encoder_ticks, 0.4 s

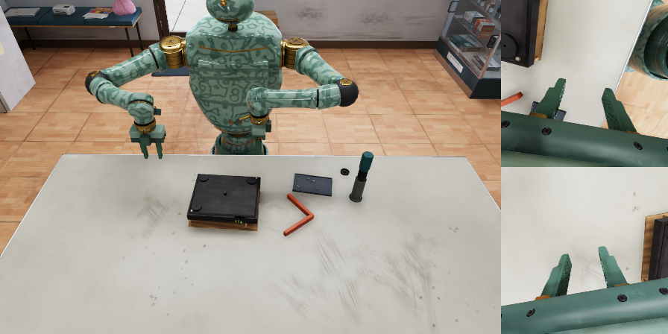R joints 87 58 -73 113 125 -120 -85, 471 -278 150, 0 0 -100, -1 100 0, 40. L joints 100 34 -95 127 -128 105 -29, 381 102 127, 0 0 -100, -100 -1 0, 54. Torso joints 248. Base. Camera 1437 106 991, -74 -2 -68, -3 100 0
3036,2703,1223,3339,3474,680,1078,40,3186,2437,972,3496,597,3238,1718,54,248,0,0,2048

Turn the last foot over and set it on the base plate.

3037,2701,1221,3338,3474,679,1081,40,3186,2440,972,3496,597,3237,1717,54,248,-1,75,2048
